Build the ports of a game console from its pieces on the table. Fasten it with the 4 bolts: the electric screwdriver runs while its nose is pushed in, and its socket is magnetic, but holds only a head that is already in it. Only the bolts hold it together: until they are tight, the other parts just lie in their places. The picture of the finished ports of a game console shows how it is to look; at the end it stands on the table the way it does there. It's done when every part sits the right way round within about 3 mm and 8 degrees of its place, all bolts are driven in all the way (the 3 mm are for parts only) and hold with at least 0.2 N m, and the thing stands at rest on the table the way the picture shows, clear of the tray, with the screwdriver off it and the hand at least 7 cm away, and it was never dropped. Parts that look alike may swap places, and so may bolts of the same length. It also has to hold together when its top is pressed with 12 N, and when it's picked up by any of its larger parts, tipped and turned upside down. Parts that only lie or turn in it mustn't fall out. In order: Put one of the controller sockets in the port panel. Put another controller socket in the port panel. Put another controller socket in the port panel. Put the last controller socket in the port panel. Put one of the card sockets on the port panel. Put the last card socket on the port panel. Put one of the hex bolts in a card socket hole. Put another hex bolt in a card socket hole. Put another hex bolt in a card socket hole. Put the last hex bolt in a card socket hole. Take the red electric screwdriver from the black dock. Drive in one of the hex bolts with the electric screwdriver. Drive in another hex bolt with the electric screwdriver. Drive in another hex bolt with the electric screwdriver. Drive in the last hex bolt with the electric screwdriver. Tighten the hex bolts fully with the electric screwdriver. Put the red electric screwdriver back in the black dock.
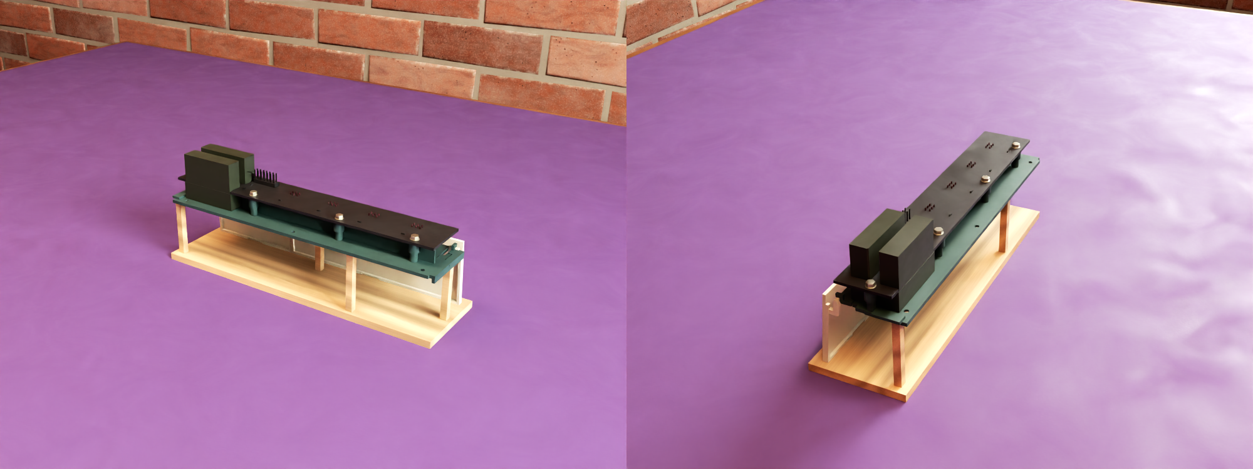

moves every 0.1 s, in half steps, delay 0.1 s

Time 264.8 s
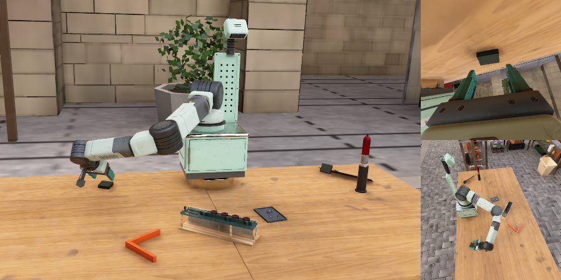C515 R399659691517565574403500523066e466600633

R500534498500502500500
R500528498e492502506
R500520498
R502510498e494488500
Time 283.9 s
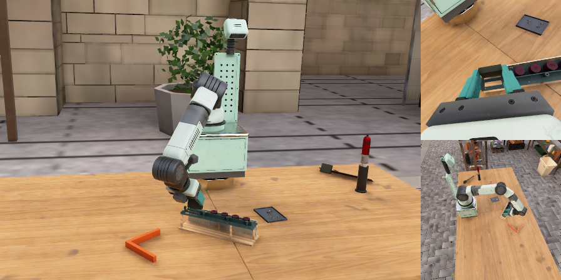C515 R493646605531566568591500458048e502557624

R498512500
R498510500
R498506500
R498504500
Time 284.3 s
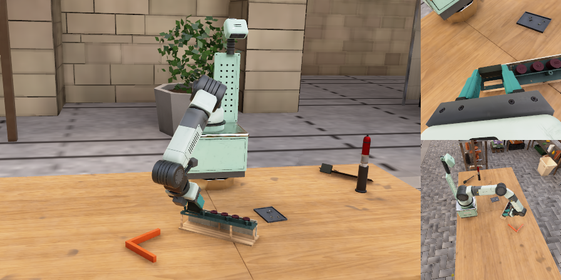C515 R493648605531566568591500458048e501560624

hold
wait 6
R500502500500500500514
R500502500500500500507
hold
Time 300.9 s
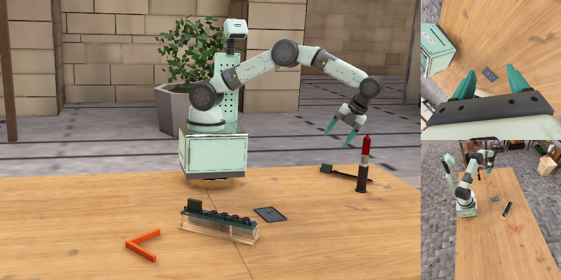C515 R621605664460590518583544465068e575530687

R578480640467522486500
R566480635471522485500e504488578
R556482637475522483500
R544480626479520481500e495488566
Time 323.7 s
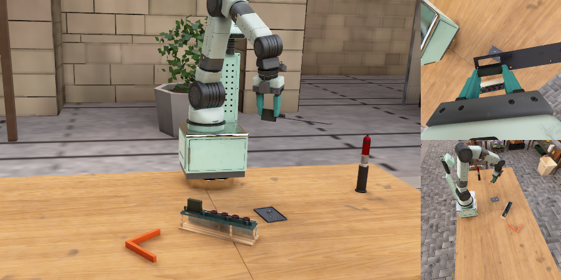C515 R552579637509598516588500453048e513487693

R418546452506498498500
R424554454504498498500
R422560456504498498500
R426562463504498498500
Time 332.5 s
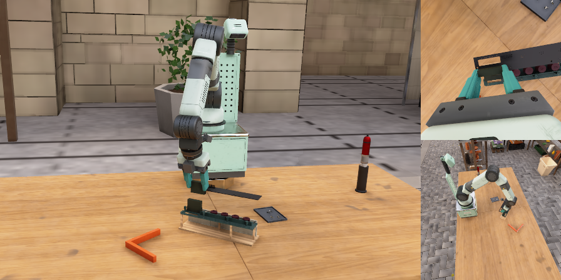C515 R494636610514595527591498459048e500517644

R482506461482500499500
R482510461482500501500
R483514471486500501500
R489516481492502500500
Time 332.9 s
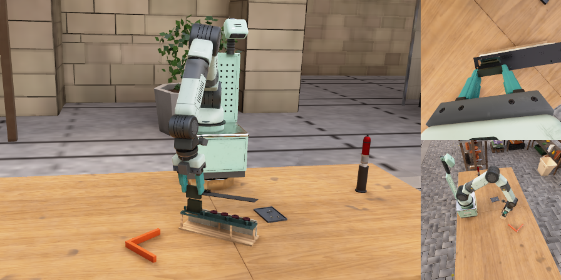C515 R491638603514598517591494459048e498517643

R494516490494500500500
R498514496
R498512500
R500506500
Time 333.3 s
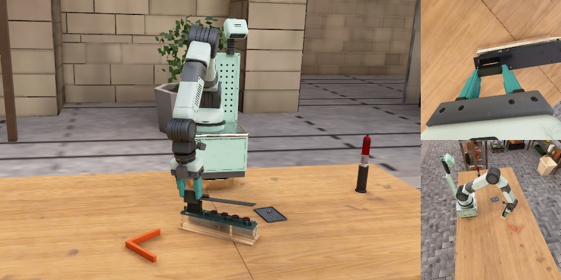C515 R490641601514598514591493459048e496519642

R500502498
hold
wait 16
R500502500
R500506502
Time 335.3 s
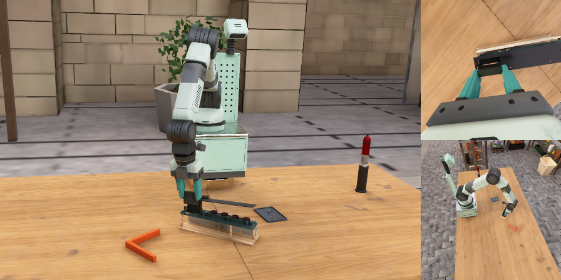C515 R490642601514598514591493459048e496520642

R500506500
R500506500
hold
R500500498
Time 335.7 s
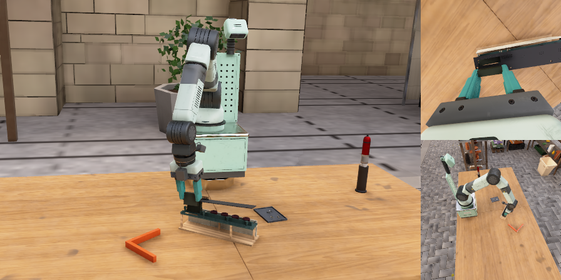C515 R490643601514598514591493459048e496521641

R500498498502500498500
R500500498504500498500
R500504498510500496500
R502506498514500495500
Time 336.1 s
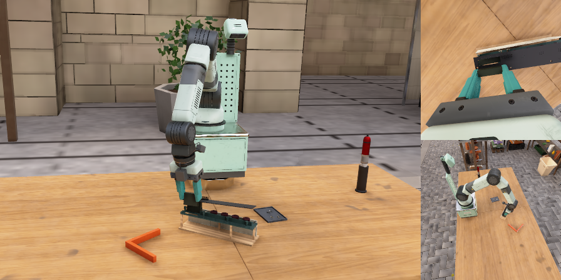C515 R490643601515598515591493459048e496521641

R502504498516500493500
R500504500516500491500
R500504500512500493500
R502502500
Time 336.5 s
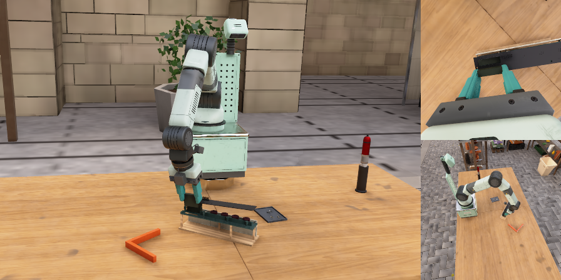C515 R490644601519595526591493458048e494527637

hold
R502502498
hold
R504504498
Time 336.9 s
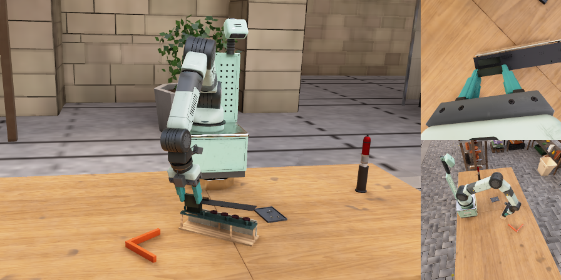C515 R490644601520594528590493458048e494528636

R502504500
R502504502
R500504502
hold
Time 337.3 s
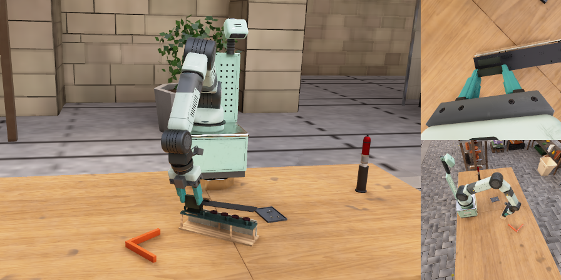C515 R491645601520594528591493458048e494528636

hold
hold
hold
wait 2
R502500500
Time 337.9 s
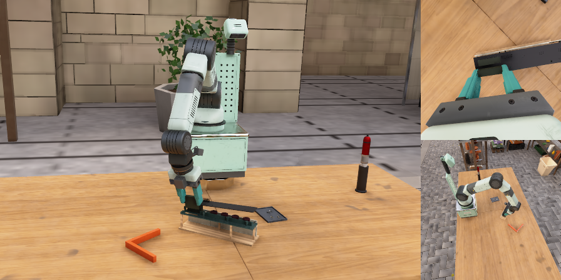C515 R491645601520594528591493458048e494529636

hold
R500500500500500502500
R500502500
R500504500502500504500
R500506500504500506500
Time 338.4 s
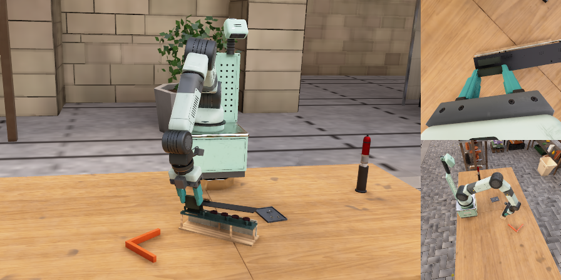C515 R491645601520594528591494458048e494529636

R500506500504498506500
R498506500502498506500
R498506500502498506500
R498506500
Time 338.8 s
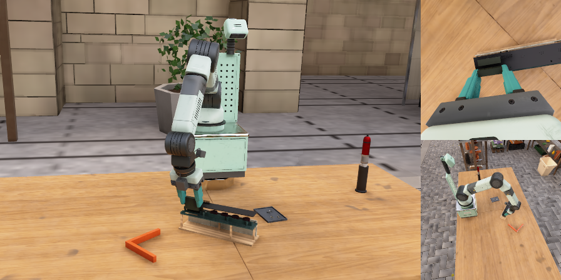C515 R491647601515594530591498459048e497530635

R498506500502500502500
R496504500502500502500
R498504500
R500502500500500502500
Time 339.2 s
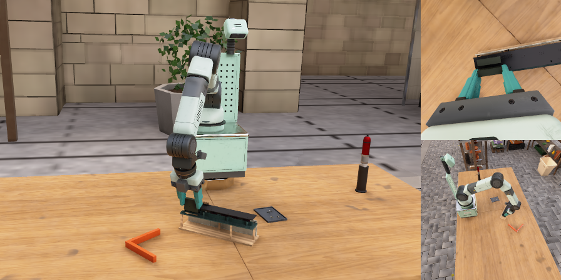C515 R490648601513594531591501459048e498531634

R500500500500500502500
hold
hold
hold
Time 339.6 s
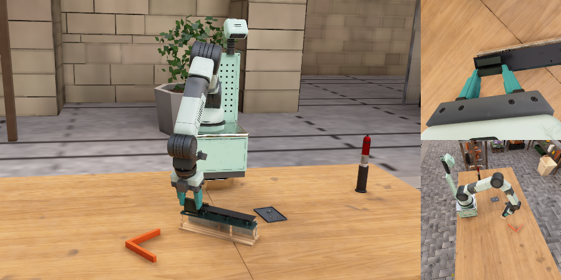C515 R490648601512594532591502459048e499531634

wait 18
R500504500
R502506500
R500506500
R496506500
R496506500502500502500
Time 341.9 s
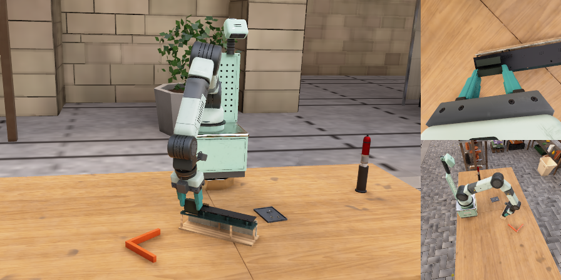C515 R490649601512594531591502459048e498532634

R500506502
hold
R500502504500502504500
R496502502
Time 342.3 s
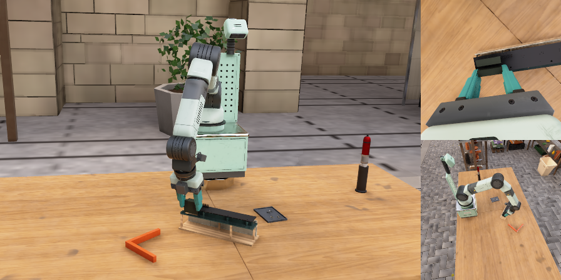C515 R490649601513594532591501459048e498533633

R494502500502500504500
R496502500
R502502500502498504500
R502502502
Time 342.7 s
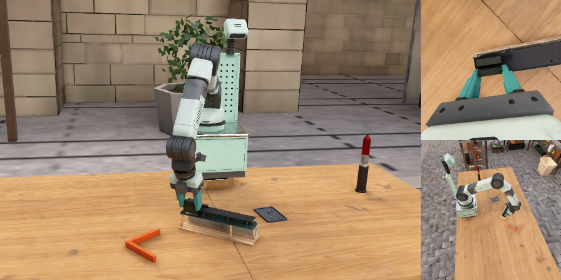C515 R490649601512594532591502459048e498533633

R500502504
hold
R500500500500500500500
hold
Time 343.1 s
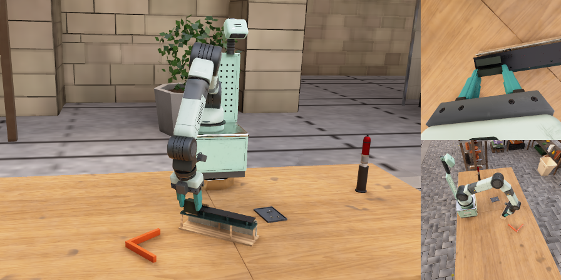C515 R490649601512594532591503459048e498532633

R502500498
R500500500
R500500502
hold
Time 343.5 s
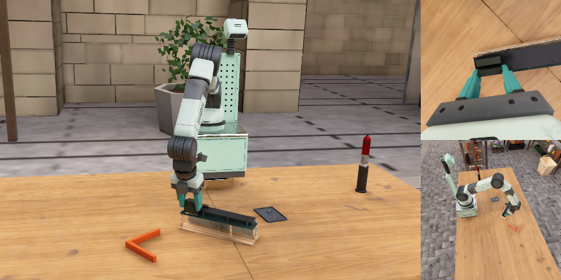C515 R490649601512594532591503459048e499533633

R500500500
hold
hold
hold
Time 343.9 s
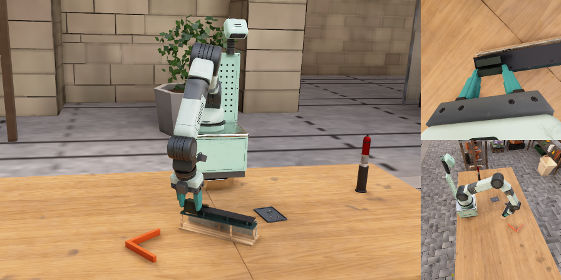C515 R490649601512594532591503459048e498533633

hold
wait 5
R500502498
hold
R498502500500500498500
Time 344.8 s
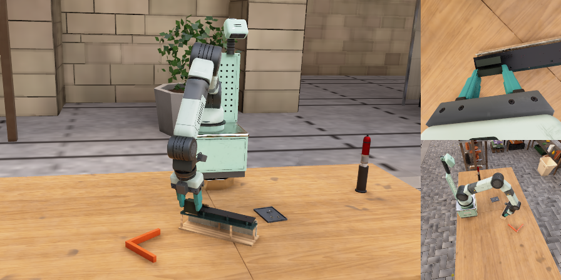C515 R490650601512594532591502459048e498533633

R498504500498500498500
hold
R500506500
hold
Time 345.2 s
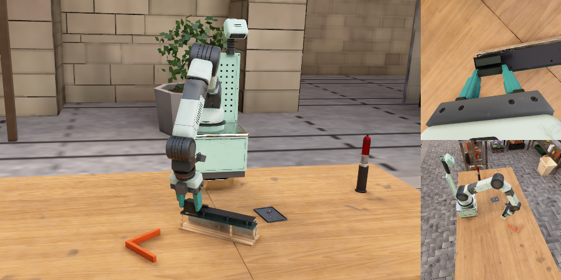C515 R490650601513594532591501459048e498533633

R500506500498500500500
hold
hold
R500502500
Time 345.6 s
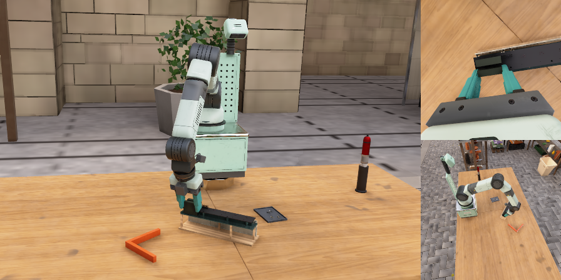C515 R490650601513594531591501459048e497533633

hold
hold
hold
hold
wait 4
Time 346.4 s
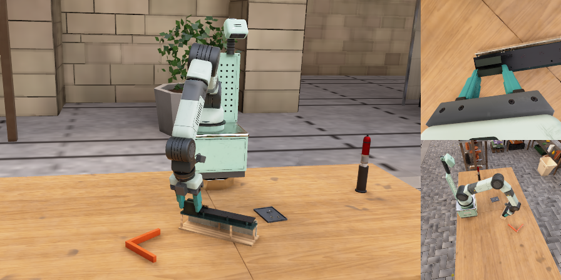C515 R490650601513594531591501459048e497533633

hold
hold
hold
hold
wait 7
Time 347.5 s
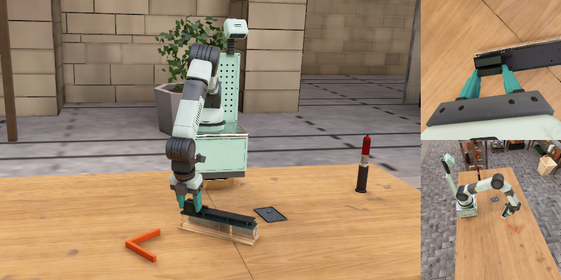C515 R490650601513594531591501459048e497533633

hold
hold
hold
hold
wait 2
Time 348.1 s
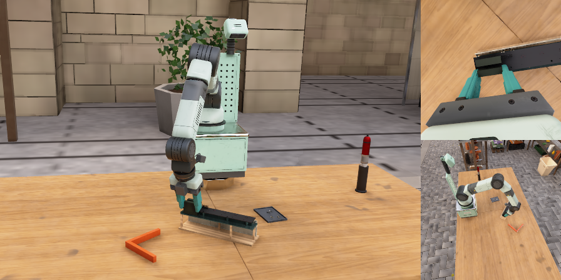C515 R490650601513594531591501459048e497533633

hold
hold
hold
hold
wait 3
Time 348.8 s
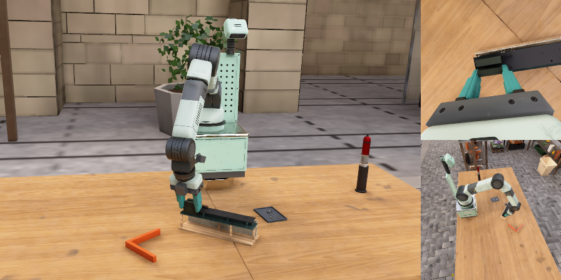C515 R490650601513594531591501459048e497533633

hold
hold
hold
hold
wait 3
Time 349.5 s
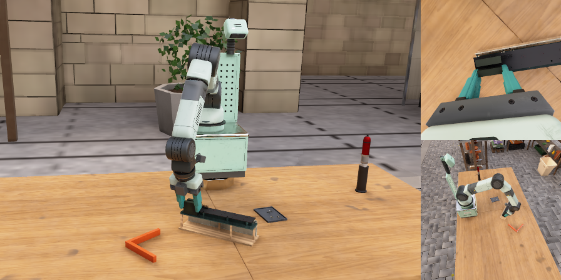C515 R490650601513594531591501459048e497533633

hold
hold
hold
hold
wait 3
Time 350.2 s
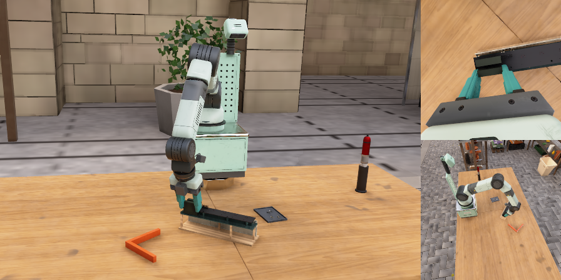C515 R490650601513594531591501459048e497533633

hold
hold
hold
hold
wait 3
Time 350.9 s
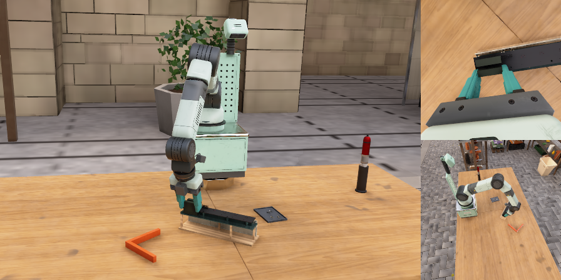C515 R490650601513594531591501459048e497533633

hold
hold
hold
hold
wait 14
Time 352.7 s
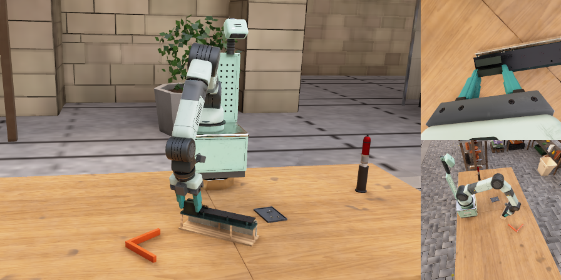C515 R490650601513594531591501459048e497533633

hold
hold
hold
hold
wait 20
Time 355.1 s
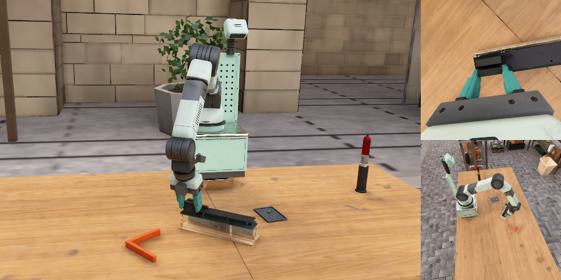C515 R490650601513594531591501459048e497533633

hold
hold
hold
hold
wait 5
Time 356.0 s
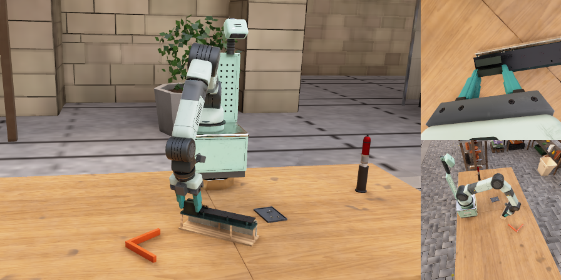C515 R490650601513594531591501459048e497533633

hold
hold
hold
hold
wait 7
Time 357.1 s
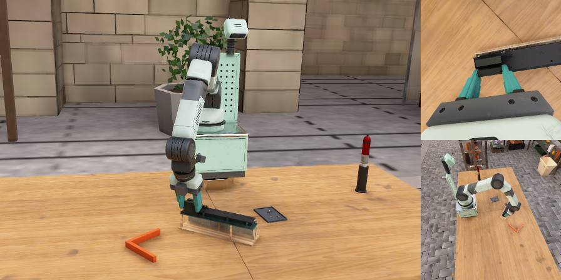C515 R490650601513594531591501459048e497533633

hold
hold
hold
hold
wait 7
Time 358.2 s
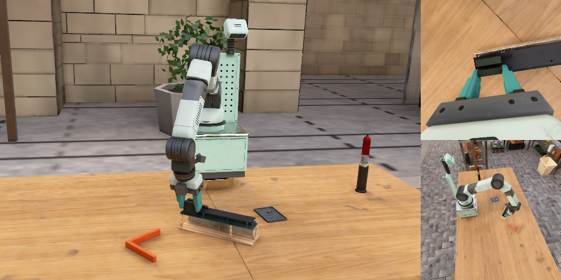C515 R490650601513594531591501459048e497533633

hold
hold
hold
hold
R500502502500500500514
